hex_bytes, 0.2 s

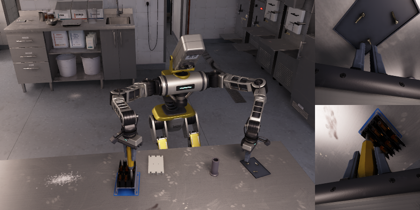R -127 881 1082, -1 100 -1, -83 0 56, 30. L 498 1064 1288, -1 100 -1, -58 -1 -81, 12. Base. Camera 1864, 0 49 87, 100 0 0

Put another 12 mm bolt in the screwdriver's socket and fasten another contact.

800800800800800800FFF800800800800800800E32800800800
